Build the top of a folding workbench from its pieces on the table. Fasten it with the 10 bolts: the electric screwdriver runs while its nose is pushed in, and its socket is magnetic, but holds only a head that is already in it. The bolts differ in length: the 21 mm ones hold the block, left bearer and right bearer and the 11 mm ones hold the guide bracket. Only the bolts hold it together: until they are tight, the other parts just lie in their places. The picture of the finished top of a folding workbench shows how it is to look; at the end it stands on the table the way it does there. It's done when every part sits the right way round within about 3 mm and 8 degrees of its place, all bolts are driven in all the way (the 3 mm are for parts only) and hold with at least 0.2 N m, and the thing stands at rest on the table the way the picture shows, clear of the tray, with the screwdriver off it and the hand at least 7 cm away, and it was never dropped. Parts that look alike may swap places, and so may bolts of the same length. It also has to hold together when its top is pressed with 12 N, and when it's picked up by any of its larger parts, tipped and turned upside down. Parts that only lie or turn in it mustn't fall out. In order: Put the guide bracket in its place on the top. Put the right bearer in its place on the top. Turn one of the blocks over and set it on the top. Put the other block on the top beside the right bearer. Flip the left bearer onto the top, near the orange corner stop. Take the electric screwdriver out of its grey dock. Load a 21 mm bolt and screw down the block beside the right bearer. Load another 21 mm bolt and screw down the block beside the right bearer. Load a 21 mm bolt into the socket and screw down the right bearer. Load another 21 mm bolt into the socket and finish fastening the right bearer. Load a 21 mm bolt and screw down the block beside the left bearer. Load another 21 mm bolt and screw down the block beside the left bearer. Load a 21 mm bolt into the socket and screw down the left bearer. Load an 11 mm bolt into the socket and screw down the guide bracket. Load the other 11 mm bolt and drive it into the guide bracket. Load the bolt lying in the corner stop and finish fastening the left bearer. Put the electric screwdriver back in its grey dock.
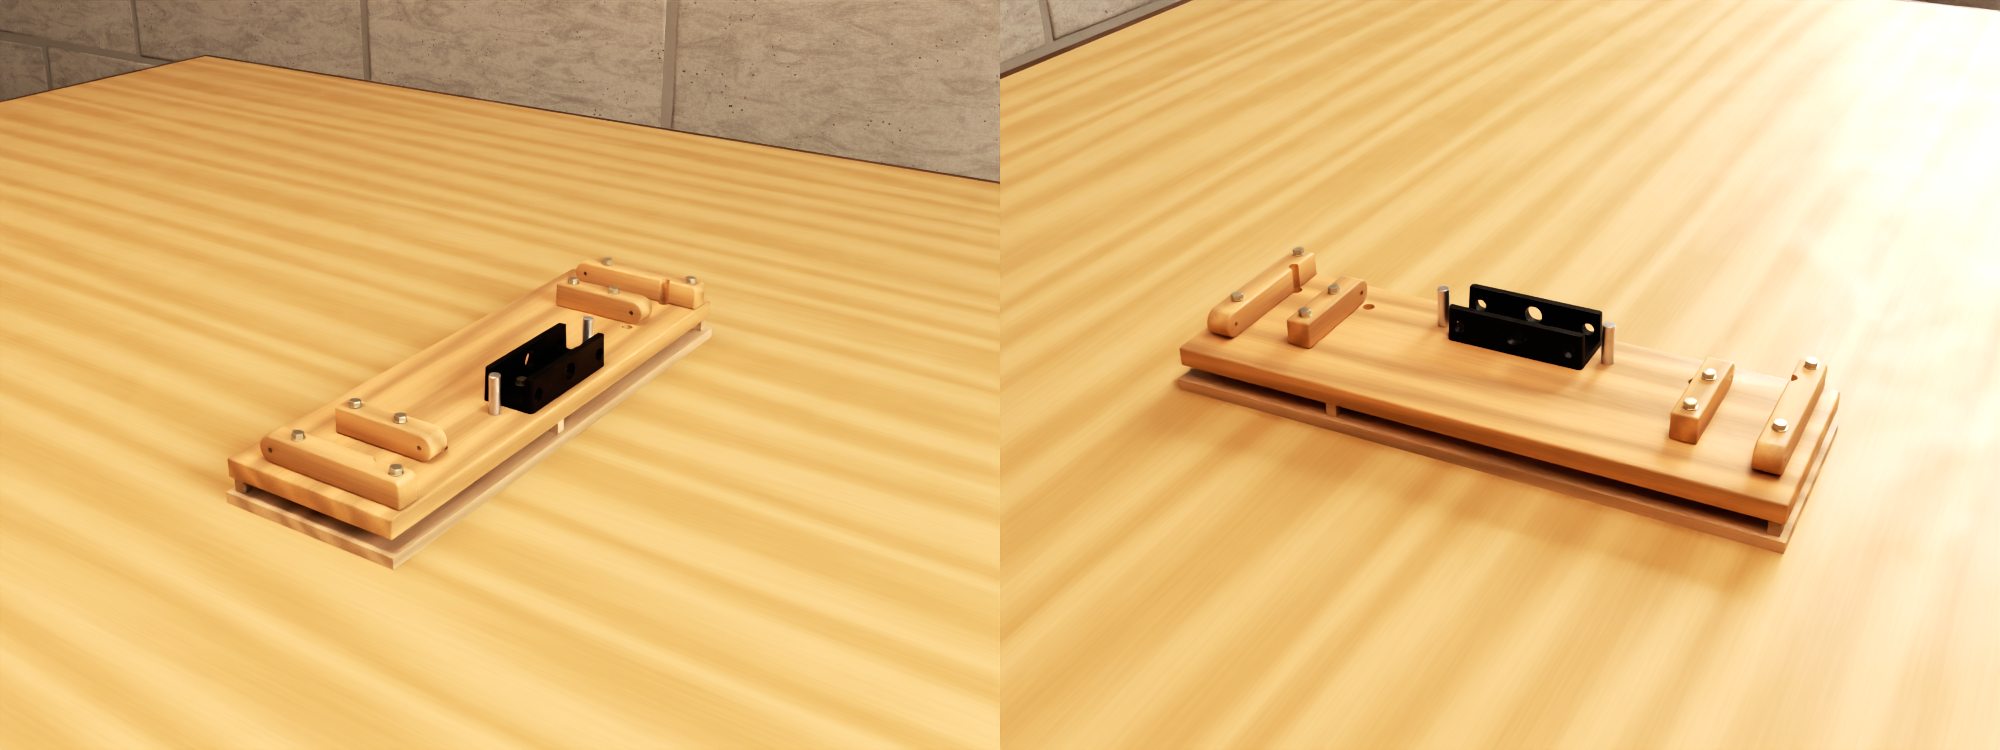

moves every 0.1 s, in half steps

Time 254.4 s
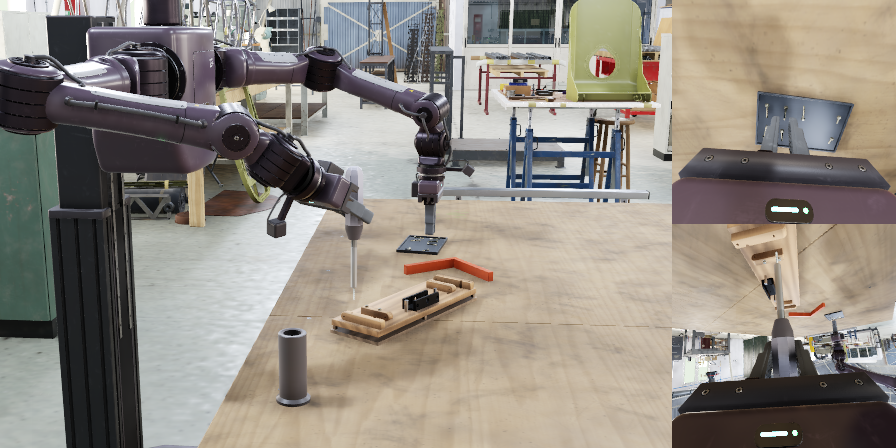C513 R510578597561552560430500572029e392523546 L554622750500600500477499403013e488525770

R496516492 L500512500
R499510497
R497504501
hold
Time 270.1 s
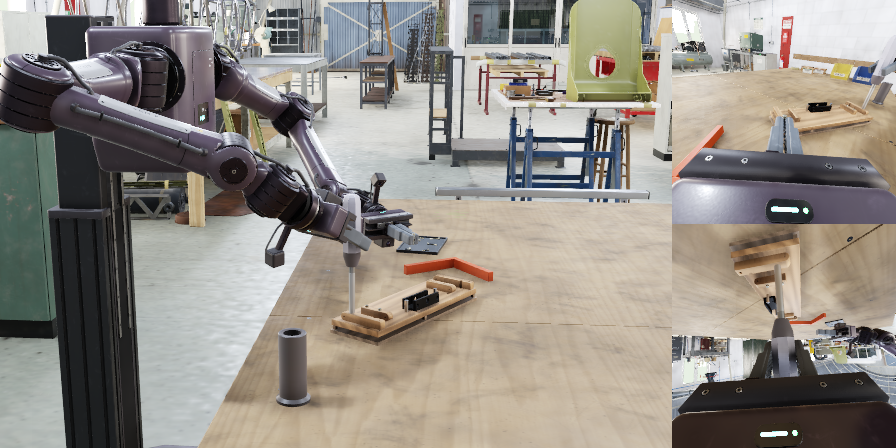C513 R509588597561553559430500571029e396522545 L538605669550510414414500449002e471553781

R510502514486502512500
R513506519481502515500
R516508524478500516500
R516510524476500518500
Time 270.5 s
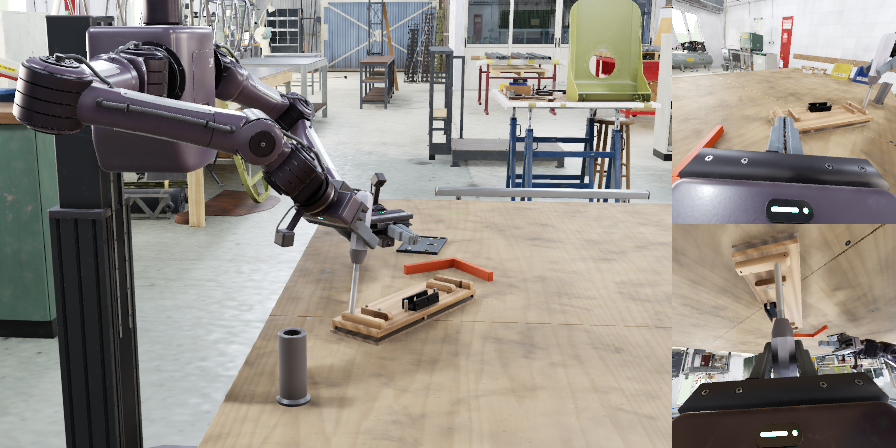C513 R512589600554567551430502571029e405523543 L538605669550510414414499449002e470553781

R516510524478500516500
R512508521481500515500
R508496515487500507500
R503480511
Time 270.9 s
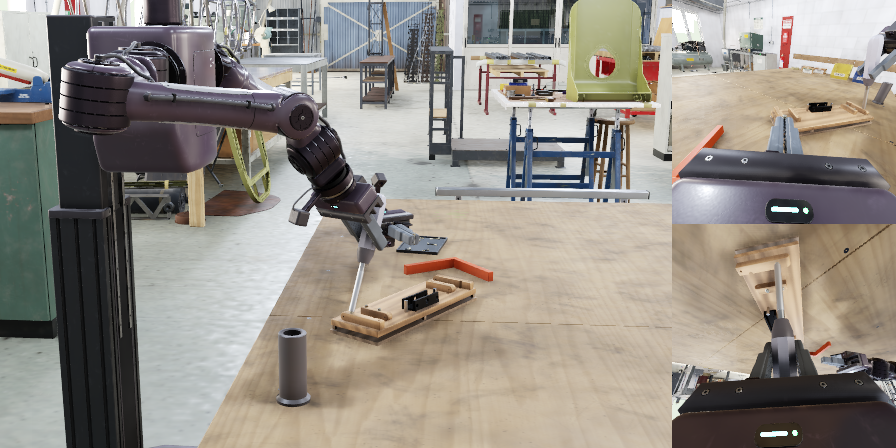C513 R515591604545579540430504571029e418523543 L538605669550510414414499449002e470553781

R506464521
R512458537503500499500
R520458558506500495500
R525462575508500494500
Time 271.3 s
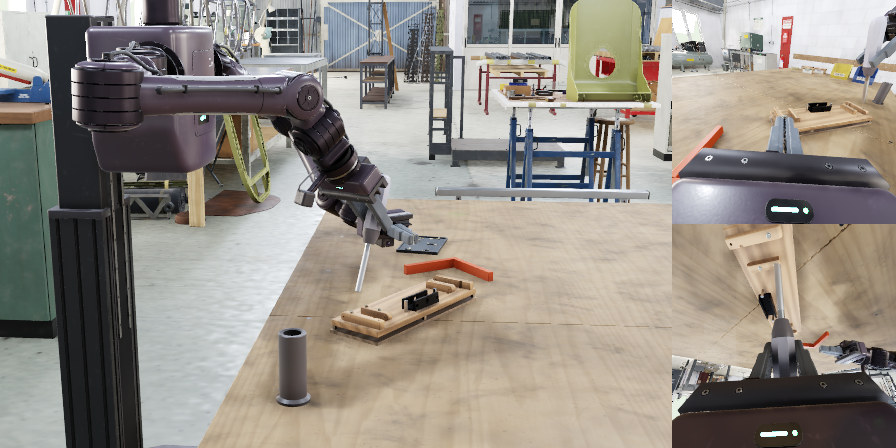C513 R519583612547578542430504571029e423522543 L538605669550510414414500449002e470553781

R525464581511500493500
R525466583512502489500e553492512
R523468582512502489500
R523470582512500489500
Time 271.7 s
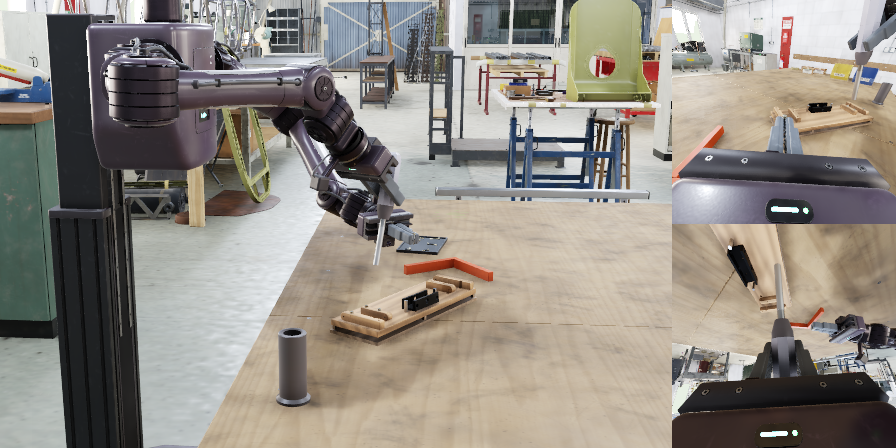C513 R525576630553571547431503572029e435521546 L538605669550510414414500449002e471552780

R527472582512500489500
R529474582512502489500e561500525
R527474584514502490500
R525474581514502490500
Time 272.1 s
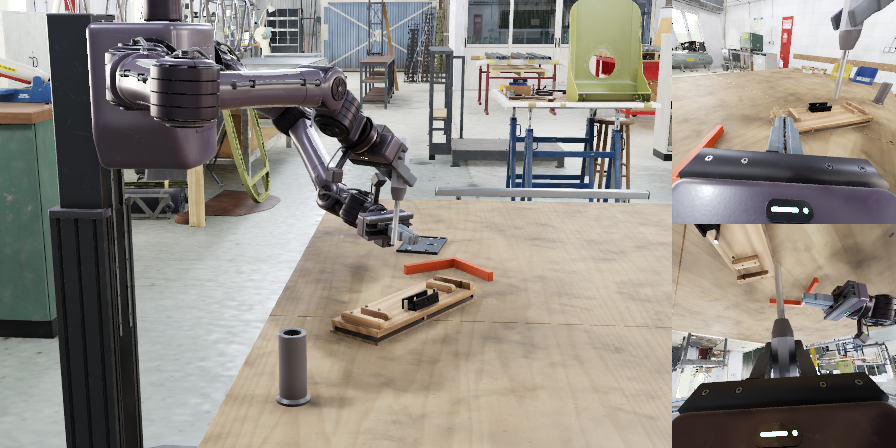C513 R532571646558563552432502573029e448522551 L538605669550510414414499449002e471552780

R523476580511502491500e560504537
R524476579511500491500 Le503508503
R522482570509500492500e554504542
R520488558 Le501506503
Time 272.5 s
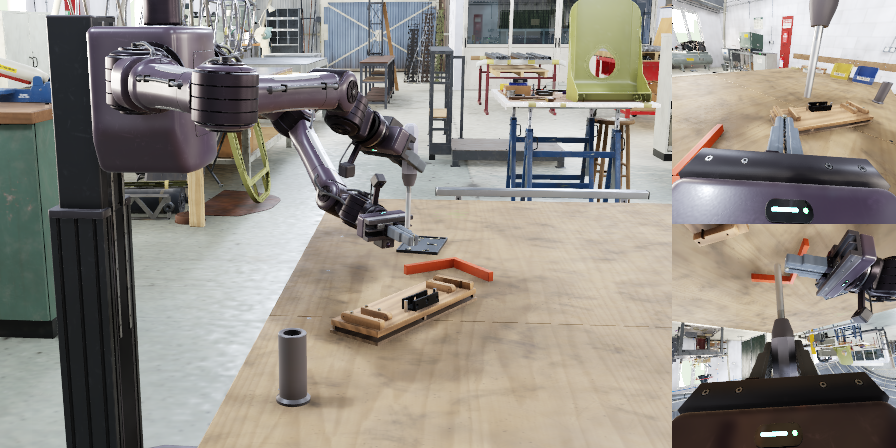C513 R538567666562554557432500574029e461524559 L538605669550510414414499450002e470554781

R516492545503500497500e537500535
R508508530 Le504496493
R501520511e511518512
R498510499 L499496497501500498500e504496493
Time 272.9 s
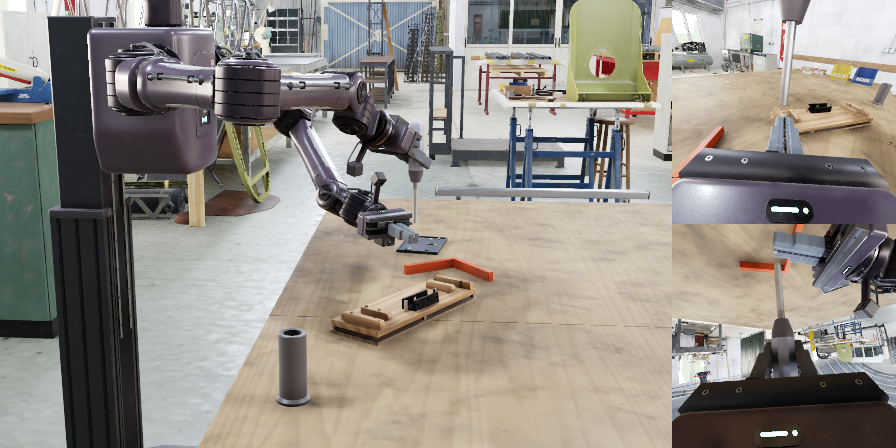C513 R542567673563552558432500574029e466524564 L538604669550510414414499450002e471553781

R495512496e500512500
hold
R496502499
hold
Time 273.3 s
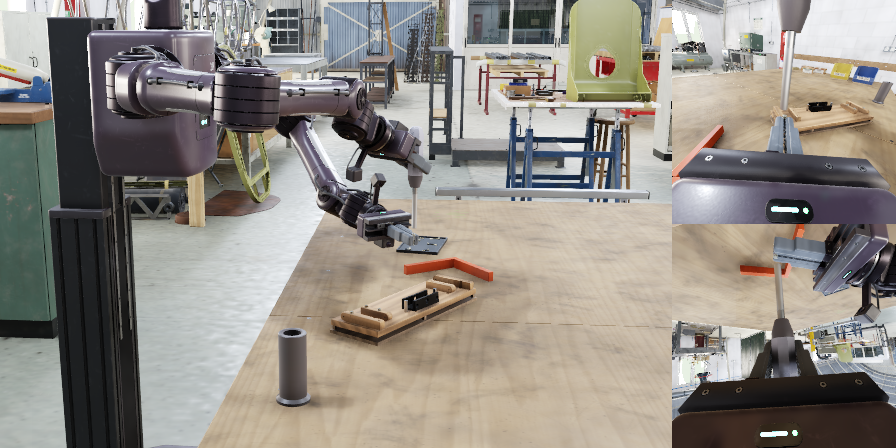C513 R541569673563552558432500574029e466525564 L538605669550510414414500450002e471554781

hold
hold
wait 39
R497502497
R497504495499500502500
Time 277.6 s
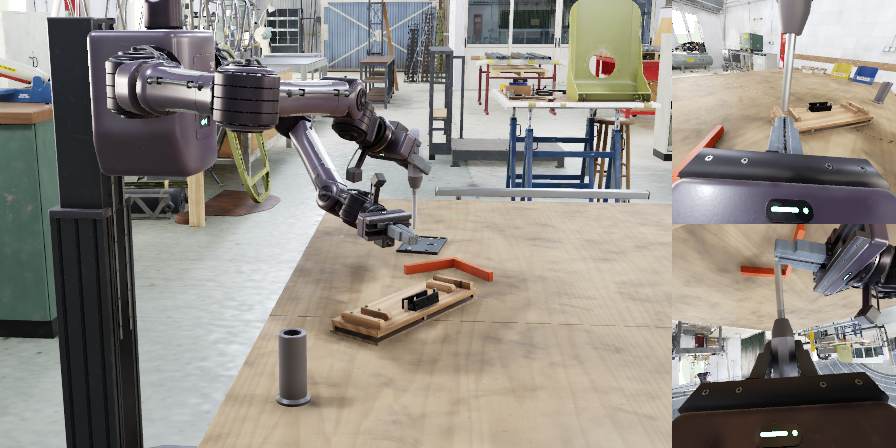C513 R541570673563553558432500574029e466525564 L538605669550510414414500450002e471554781

R497506497 L498496499
R496504499
R496506499
hold
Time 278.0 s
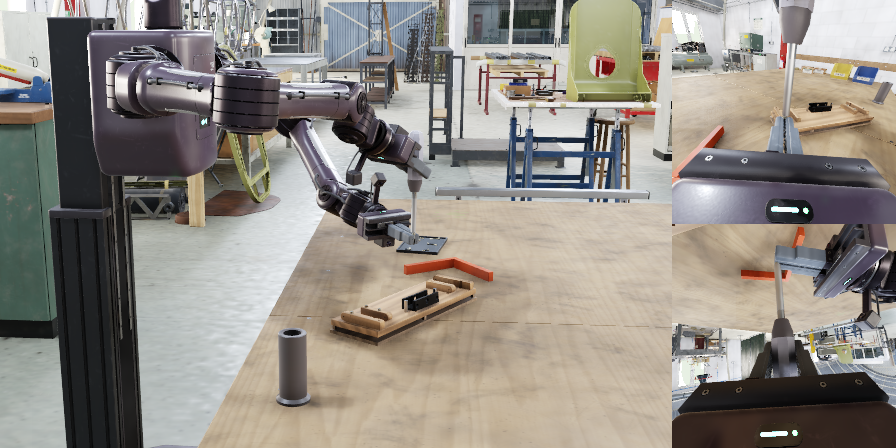C513 R541572672562553558432499574029e466526564 L538605669550510414414500450002e471554782

R499502497
hold
R496502499
hold
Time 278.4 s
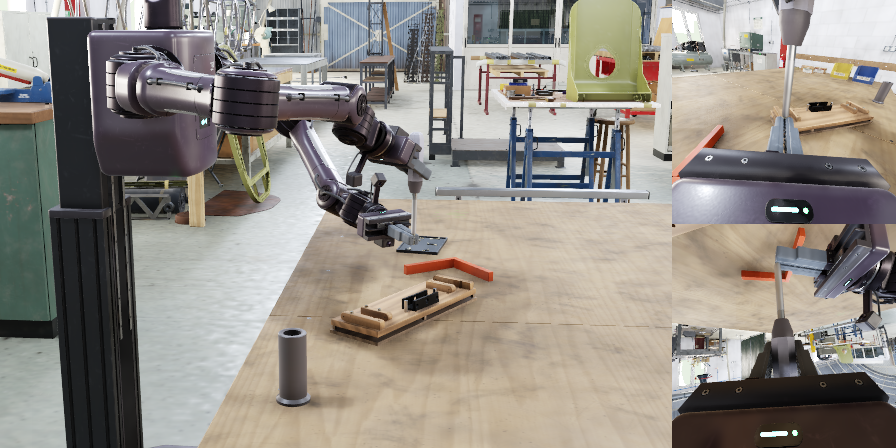C513 R541572672562553558432499574029e466526564 L538605669550510414414500450002e471554782

R496502499
R496502499 L498496499
hold
R496502499498500499500
hold
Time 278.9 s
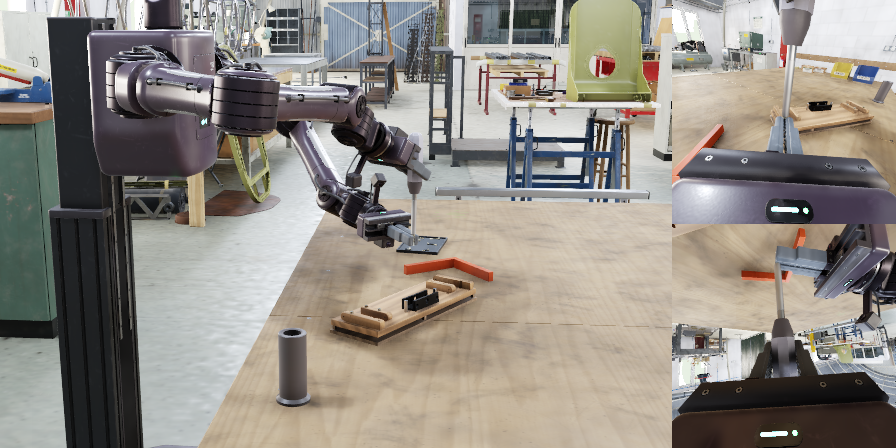C513 R541572672563553558432500574029e466527564 L538605669550511414414500450002e471554781

hold
hold
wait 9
R499502497500512500500 L498496499498488499500
R499502496499528502500 L498496499498472499500
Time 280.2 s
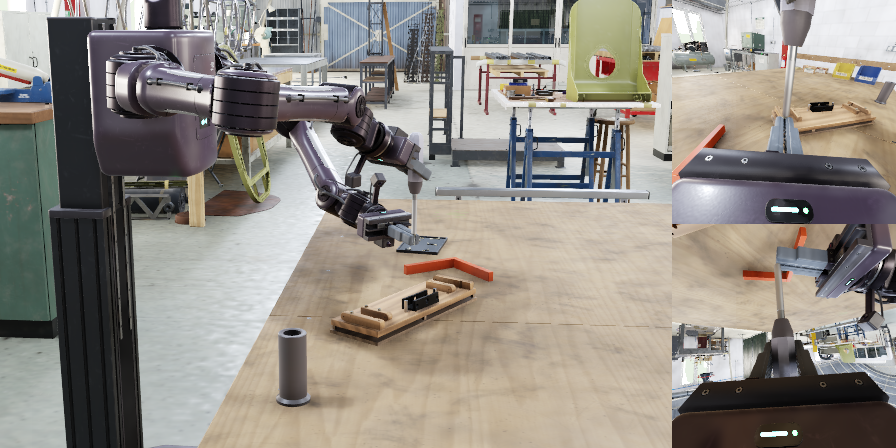C513 R541572672565552555435500576029e466527564 L538605669553510416416500446002e470554781

R499502497499534502500 L496496499499464497500
R501500498500534500500 L497494501499464497500
hold
R499500502500500500500e505496506 L498496499498500499500
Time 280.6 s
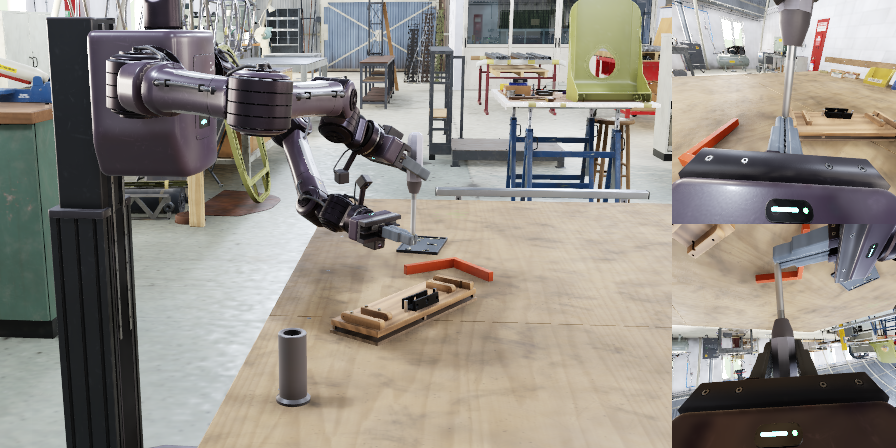C513 R542572672575553540453500588029e470527569 L538605669571510430430500429000e469560779

R497502501500484500500 L498498499500518500500e506484506
R497500503500472500500 L498496499500530500500
R494498505500464500500 L498496499499536497500
R491502503499462502500 L497500497499538497500
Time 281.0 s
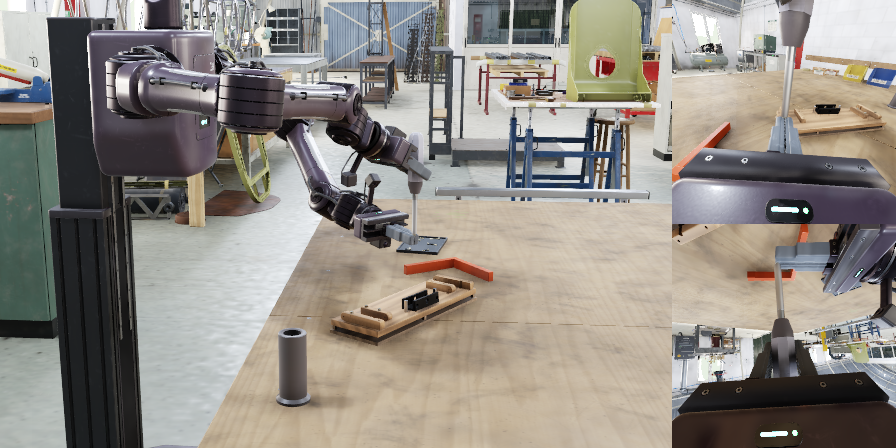C513 R541572672566552553437500578029e467526565 L538605669556510417417500444001e470555781

R493500502499464502500 L499496497500536500500
R493500502499464502500 L498496499500534500500
R491498501499468502500 L497496501500532500500
R493498502500472500500 L497496501500528500500
